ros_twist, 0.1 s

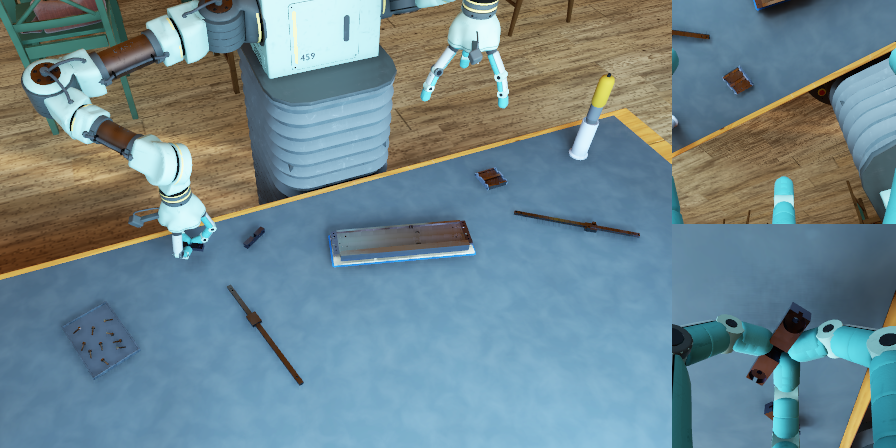R 342 -404 34, 0 0 -100, -87 50 0, 9, tips 0 -17 132, 9 6 131, -7 6 131. L 420 167 353, 0 0 -100, 0 -100 0, 142, tips 0 82 147, 71 -41 147, -71 -41 147. Base. Camera 1218 -404 986, -63 24 -73, 36 93 0

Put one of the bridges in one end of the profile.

right_twist: {linear: {x: 0.000, y: -0.005, z: 0.033}, angular: {x: 0.00, y: 0.00, z: 0.00}}
right_gripper: {position: 0.000}
right_thumb: {thumb_x: 0.000, thumb_y: 0.000, thumb_z: 0.000}
right_index: {index_x: 0.000, index_y: 0.000, index_z: 0.000}
right_middle: {middle_x: 0.000, middle_y: 0.000, middle_z: 0.000}
left_twist: {linear: {x: 0.000, y: 0.000, z: 0.000}, angular: {x: 0.00, y: 0.00, z: 0.00}}
left_gripper: {position: 0.142}
left_thumb: {thumb_x: 0.000, thumb_y: 0.000, thumb_z: 0.000}
left_index: {index_x: 0.000, index_y: 0.000, index_z: 0.000}
left_middle: {middle_x: 0.000, middle_y: 0.000, middle_z: 0.000}
cmd_vel: {linear: {x: 0.000, y: 0.000}, angular: {z: 0.00}}
